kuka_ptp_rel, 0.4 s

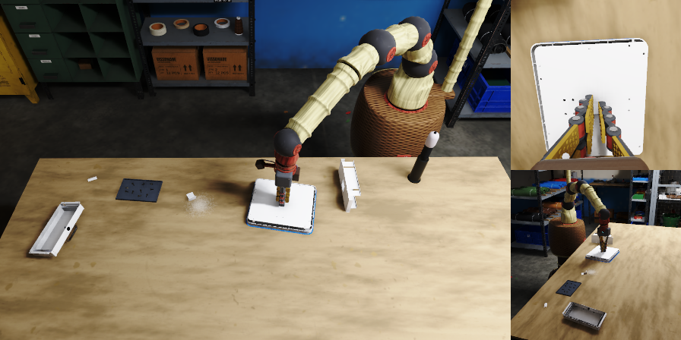R joints 46 40 29 47 0 64 -126, 555 -551 806, -1 0 -100, 98 -18 -1, 7. Torso joints 88. Base. Camera 1379 -646 1893, -66 0 -75, 0 100 0

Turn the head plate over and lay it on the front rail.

PTP_REL {A1 0.04, A2 -0.15, A3 0.56, A4 0.53, A5 -0.01, A6 -0.93, A7 -0.03}
GRIP(0.1)
